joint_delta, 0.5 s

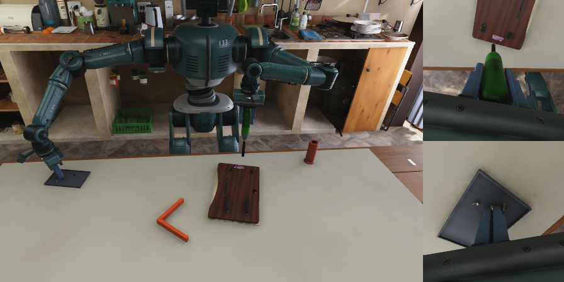R joints 79 77 -123 61 -63 58 25, 328 -616 776, -8 11 -99, -78 -63 -1, 2. L joints 80 43 -76 130 -91 100 74, 326 136 1000, 0 0 -100, -21 -98 0, 32. Torso joints 419. Base. Camera 1277 -111 1543, -83 10 -55, 10 99 2

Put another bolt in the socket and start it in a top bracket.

R517512503515482512510498 L506479501488503504509468 B500500500
